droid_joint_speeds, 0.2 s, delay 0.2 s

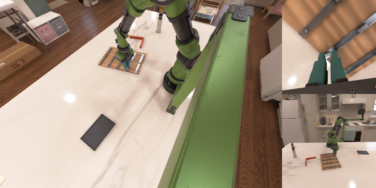R joints -55 32 -53 124 26 49 162, 335 52 38, 1 0 -100, -34 -94 0, 13. Camera 12 442 530, 24 -44 -87, -88 -48 0

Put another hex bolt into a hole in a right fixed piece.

[-0.04, -0.02, -0.02, 0.02, -0.02, -0.01, 0.03, 0.86]
